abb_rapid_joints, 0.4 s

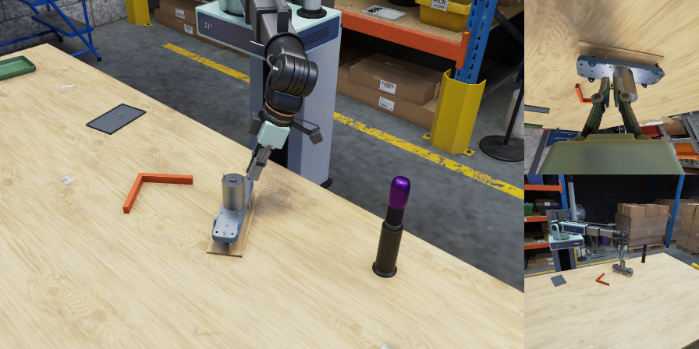R joints -52 87 108 108 -20 -87 95, 527 483 116, 27 -22 -94, 66 75 1, 6. Torso joints 640. Base. Camera 1174 1113 753, -59 -56 -58, -68 73 0
MoveAbsJ [-51.8,86.6,108.0,108.0,-20.3,-87.3,94.5], vmax, fine, tool0;
g_MoveTo 6.0;
Set_torso [640.0];
Set_base [0.0,0.0,0.0];

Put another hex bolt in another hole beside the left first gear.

MoveAbsJ [-51.8,86.0,108.3,108.4,-20.5,-87.0,94.6], vmax, fine, tool0;
g_MoveTo 0.4;
